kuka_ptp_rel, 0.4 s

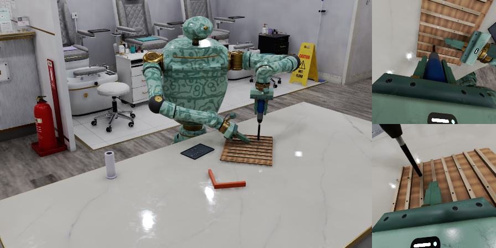R joints 74 3 -97 81 -155 23 29, 492 215 31, 29 83 -48, 94 -33 1, 0. L joints 109 60 -93 114 129 -109 70, 475 278 176, 2 -1 -100, -34 -94 0, 34. Torso joints 237. Base. Camera 2152 -286 816, -92 10 -38, 11 99 0

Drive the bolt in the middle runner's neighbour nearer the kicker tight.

R: PTP_REL {A1 0.07, A2 -0.07, A3 -0.08, A4 -0.16, A5 0.18, A6 -0.11, A7 -0.01}
L: PTP_REL {A1 -1.23, A2 0.07, A3 -0.03, A4 -0.16, A5 -1.49, A6 1.04, A7 -0.75}
L: GRIP(0.0)
